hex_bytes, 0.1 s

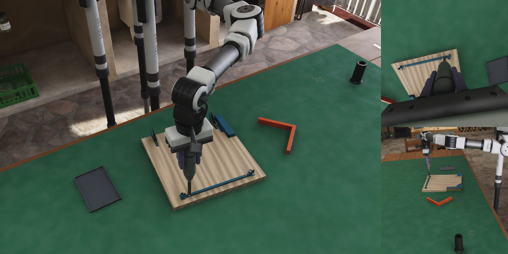R -3 736 678, 0 100 0, -92 0 -39, 35. Base. Camera 896, 0 67 74, 100 0 0

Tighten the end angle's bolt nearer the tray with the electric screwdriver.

7FD80580A800800800FFF800800800
